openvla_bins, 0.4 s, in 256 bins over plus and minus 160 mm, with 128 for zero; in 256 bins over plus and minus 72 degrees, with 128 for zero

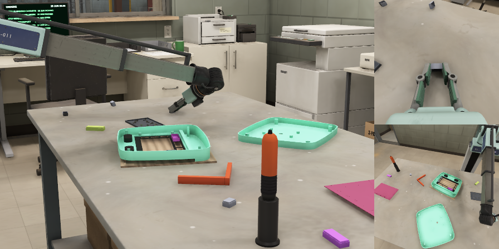R -50 -68 2225, -68 47 56, 53 -21 82, 26. Base. Camera 473, -1 -97 -23

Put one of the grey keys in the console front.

127 125 128 120 131 116 0 128 128 128
